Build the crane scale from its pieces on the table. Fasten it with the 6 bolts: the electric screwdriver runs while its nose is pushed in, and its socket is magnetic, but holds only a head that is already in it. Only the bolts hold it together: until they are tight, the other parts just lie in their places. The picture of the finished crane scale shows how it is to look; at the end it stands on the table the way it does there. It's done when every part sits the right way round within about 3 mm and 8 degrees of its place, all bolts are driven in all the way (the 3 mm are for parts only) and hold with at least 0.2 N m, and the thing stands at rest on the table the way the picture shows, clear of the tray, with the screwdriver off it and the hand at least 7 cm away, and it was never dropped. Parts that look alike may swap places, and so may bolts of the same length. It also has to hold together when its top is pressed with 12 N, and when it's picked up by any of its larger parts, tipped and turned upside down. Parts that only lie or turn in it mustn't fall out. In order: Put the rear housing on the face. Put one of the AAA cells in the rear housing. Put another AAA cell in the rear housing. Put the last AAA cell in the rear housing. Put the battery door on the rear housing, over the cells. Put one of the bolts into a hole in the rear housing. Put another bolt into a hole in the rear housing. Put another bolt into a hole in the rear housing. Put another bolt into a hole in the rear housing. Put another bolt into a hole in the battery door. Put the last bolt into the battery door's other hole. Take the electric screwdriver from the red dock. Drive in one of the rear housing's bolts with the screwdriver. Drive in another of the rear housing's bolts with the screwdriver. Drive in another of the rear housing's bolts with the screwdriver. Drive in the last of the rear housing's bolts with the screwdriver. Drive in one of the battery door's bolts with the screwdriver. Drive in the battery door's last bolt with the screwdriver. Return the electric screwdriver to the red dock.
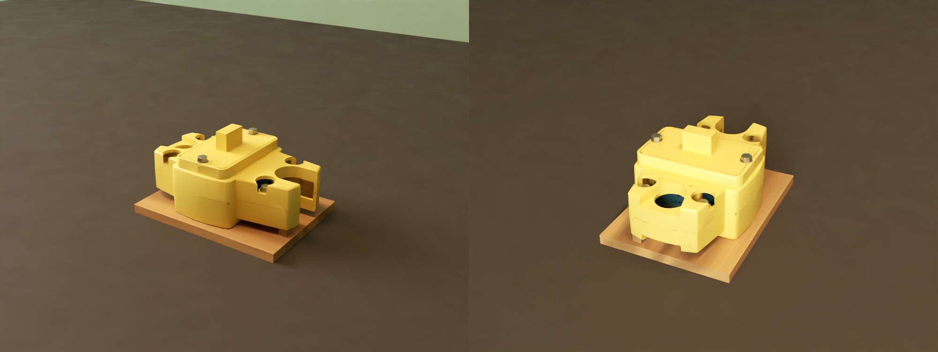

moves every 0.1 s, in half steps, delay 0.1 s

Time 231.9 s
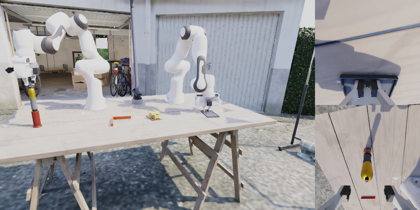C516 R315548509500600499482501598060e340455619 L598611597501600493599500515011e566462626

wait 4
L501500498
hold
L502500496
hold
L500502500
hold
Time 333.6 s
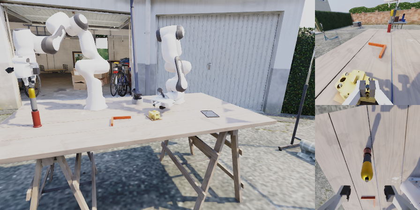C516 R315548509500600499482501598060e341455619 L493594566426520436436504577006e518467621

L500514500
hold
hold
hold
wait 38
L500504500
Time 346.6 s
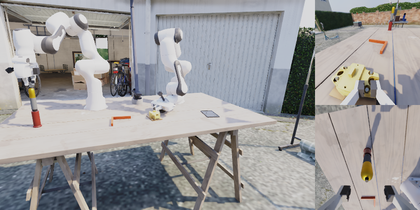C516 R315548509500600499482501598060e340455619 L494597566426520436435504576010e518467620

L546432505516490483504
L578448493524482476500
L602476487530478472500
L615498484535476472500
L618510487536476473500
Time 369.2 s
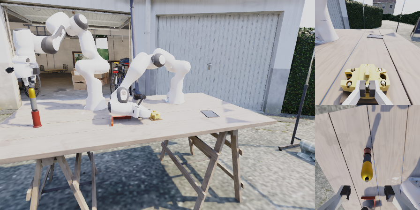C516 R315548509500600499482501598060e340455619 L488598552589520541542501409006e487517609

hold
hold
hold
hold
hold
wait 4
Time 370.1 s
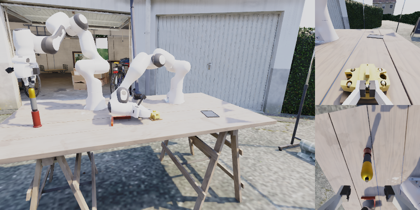C516 R315548509500600499482501598060e340455619 L488598552589520541542501409006e487517609

hold
hold
hold
hold
hold
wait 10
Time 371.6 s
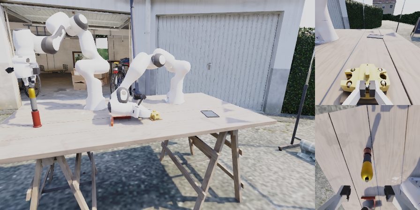C516 R315548509500600499482501598060e340455619 L488598552589520541542501409006e487517609

hold
hold
hold
hold
hold
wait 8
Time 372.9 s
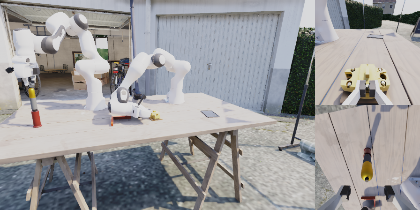C516 R315548509500600499482501598060e340455619 L488598552589520541542501409006e487517609

hold
hold
hold
hold
hold
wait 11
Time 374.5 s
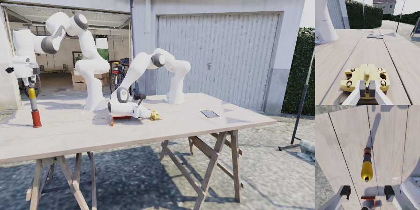C516 R315548509500600499482501598060e340455619 L488598552589520541542501409006e487517609

hold
hold
hold
hold
hold
hold
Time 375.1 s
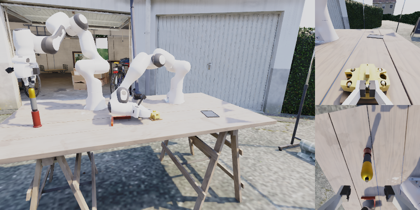C516 R315548509500600499482501598060e340455619 L488598552589520541542501409006e487517609

L500500500
hold
hold
L500500500500500500515
L500500500500500500511
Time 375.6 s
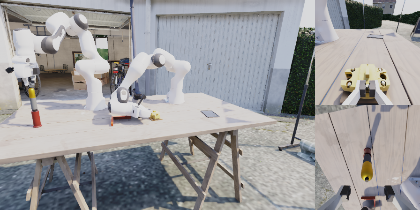C516 R315548509500600499482501598060e340455619 L488598552589520541542501409011e487517609

hold
hold
hold
hold
hold
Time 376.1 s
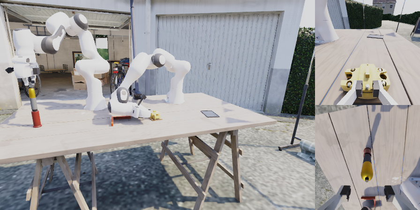C516 R315548509500600499482501598060e340455619 L488598552589520541542501409017e487517609

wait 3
L498492499
L496476498
L501458498499494502500
L520442500497480507500
L544440504492462514494e537430490
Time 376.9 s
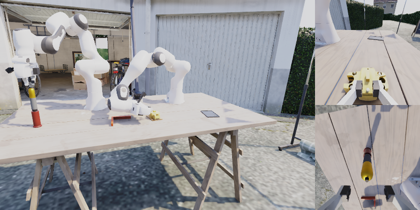C516 R315548509500600499482501598060e341455619 L489591552586522546547501412017e489511609

L565456512486444518500
L578480517480434520500
L588496518478428521500
L586506519474428519500
L586512519471426516500
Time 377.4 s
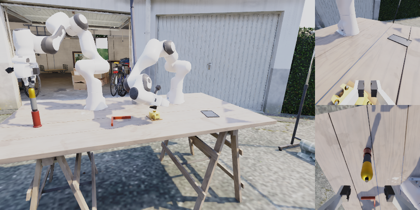C516 R315548509500600499482501598060e340455619 L509586556544545578587500451011e507490605

L584512518468426512500
L586510512467428509500
L587512511467428505500e562438528
L590514510467428500500
L587512511468430494500
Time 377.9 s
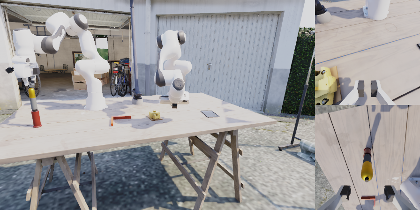C516 R315548509500600499482501598060e340455619 L531589560490568573599500514011e524474610

L589510511469430491500
L588510513471430487500
L590510514472430483500
L588508513474432480500
L590508514476432476500e524470539
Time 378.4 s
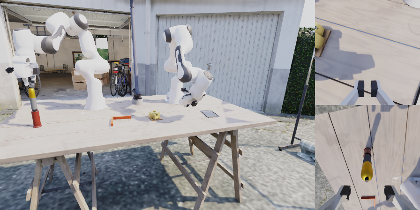C516 R315548509500600499482501598060e340455619 L555592563464586537570499571011e536462621

L592508515481430474500
L592510515484430471500
L593512513488432468500
L592512515492432468500
L592514515497432468500
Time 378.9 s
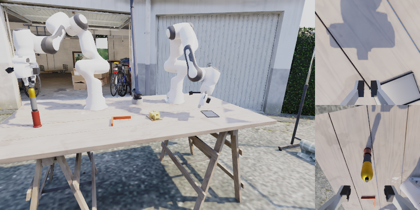C516 R315548509500600499482501598060e340455619 L579594567475597504513500599011e540458626

L592516515501432468500
L591522512506434468500e474530455
L591528512508436468500
L580536512510444474500
L559540509508462482500
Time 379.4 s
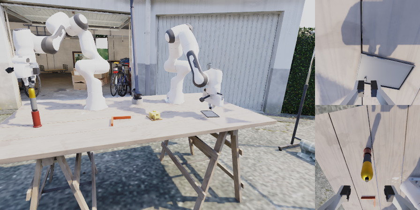C516 R315548509500600499482501598060e341455619 L602600571501600501454500589011e536467615

L535542505505480489500
L513536501
L503526499
hold
hold
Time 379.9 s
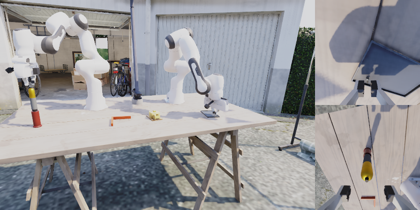C516 R315548509500600499482501598060e341455619 L607608572505600503447500584011e536474608

hold
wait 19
L500502500
L500506500500498500500
L500512500500496500500
L498514499
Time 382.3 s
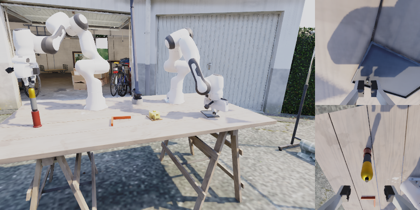C516 R315548509500600499482501598060e341455619 L607609572505600503446500584011e536474607

L498512499
L498508499
L502504501
L502502501
hold
